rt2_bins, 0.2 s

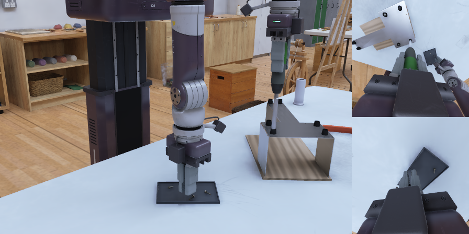R 422 -239 801, 0 0 -100, -100 0 0, 9. L 482 20 1057, 3 0 -100, 24 -97 0, 32. Base. Camera 942 -804 1231, -67 67 -32, 71 71 1

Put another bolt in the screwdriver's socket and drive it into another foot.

0 128 128 128 128 128 128 229 127 129 128 128 128 128 195 128 128 128
